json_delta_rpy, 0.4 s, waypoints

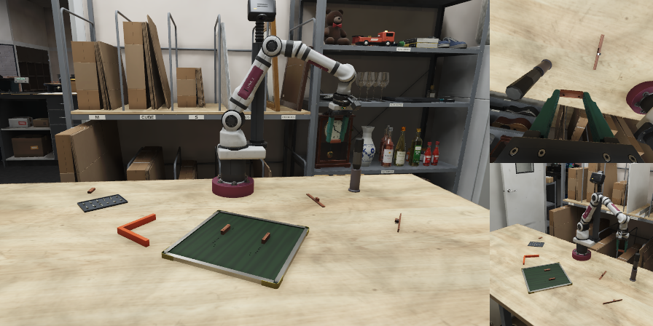R 68 387 985, -18 -1 -98, 14 -99 -1, 46. Camera 1264 -126 1212, -96 13 -25, 13 99 2

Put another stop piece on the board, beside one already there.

{"arm": {"position": {"x": 90.7, "y": -75.7, "z": 36.3}, "rotation": {"roll": -0.6, "pitch": -0.6, "yaw": -26.7}, "grip": 0.50}}
